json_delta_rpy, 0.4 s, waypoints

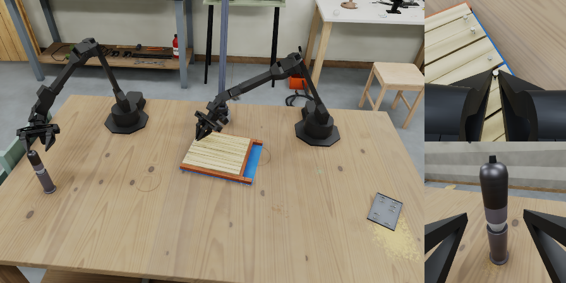R 473 -665 165, 91 33 -26, 34 -94 0, 60. L 223 -84 57, 44 -44 -78, -70 -71 1, 6. Camera 1300 84 1005, -74 -7 -66, -10 100 0

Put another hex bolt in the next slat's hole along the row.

{"left": {"position": {"x": -0.5, "y": -3.7, "z": -4.4}, "grip": 0.03}}
